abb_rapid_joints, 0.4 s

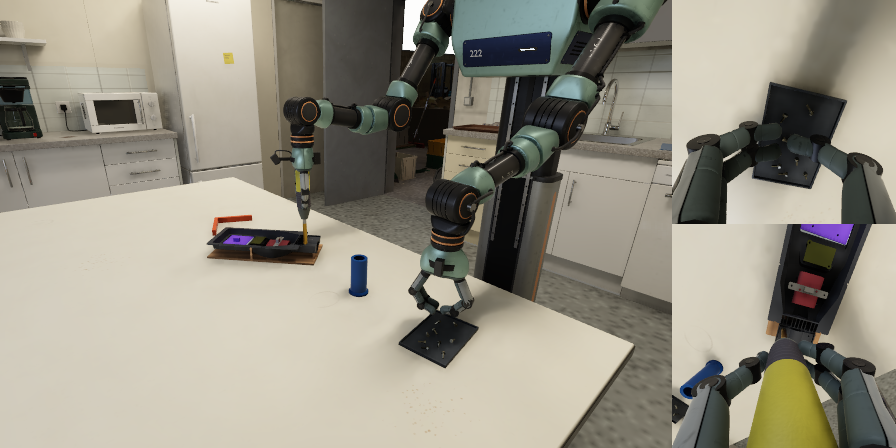R joints 27 4 72 4 -99 119, 565 -269 931, 0 0 -100, -50 -86 0, 28, tips 0 -23 146, 12 23 146, -12 22 146. L joints 29 -7 44 -7 -73 -65, 543 167 797, -1 -1 -100, -33 94 -1, 5, tips 0 12 129, 12 -10 131, -12 -10 131. Torso joints 868. Base. Camera 1102 528 1221, -59 -73 -35, -78 63 0
T_ROB_R: MoveAbsJ [27.5,4.0,71.6,3.7,-98.7,119.0], vmax, fine, tool0;
T_ROB_R: g_MoveTo 27.9;
T_ROB_R: Set_thumb [0.0,-22.6,145.6];
T_ROB_R: Set_index [11.5,22.8,146.4];
T_ROB_R: Set_middle [-11.5,22.0,146.3];
T_ROB_L: MoveAbsJ [28.5,-7.1,44.5,-6.7,-73.2,-65.4], vmax, fine, tool0;
T_ROB_L: g_MoveTo 4.9;
T_ROB_L: Set_thumb [0.0,11.8,129.3];
T_ROB_L: Set_index [11.5,-10.3,130.7];
T_ROB_L: Set_middle [-11.5,-10.1,130.6];
Set_torso [867.5];
Set_base [0.0,0.0,0.0];

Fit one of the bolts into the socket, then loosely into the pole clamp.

T_ROB_R: MoveAbsJ [27.4,3.8,70.9,3.5,-98.0,119.0], vmax, fine, tool0;
T_ROB_R: g_MoveTo 13.0;
T_ROB_R: Set_thumb [0.0,0.9,135.9];
T_ROB_R: Set_index [11.5,2.5,138.5];
T_ROB_R: Set_middle [-11.5,3.1,140.1];
T_ROB_L: MoveAbsJ [28.7,-7.1,44.2,-6.7,-73.1,-65.5], vmax, fine, tool0;
T_ROB_L: g_MoveTo 5.0;
T_ROB_L: Set_thumb [0.0,11.7,129.3];
T_ROB_L: Set_index [11.5,-11.0,131.0];
T_ROB_L: Set_middle [-11.5,-10.5,131.0];
Set_base [0.0,-0.1,0.0];
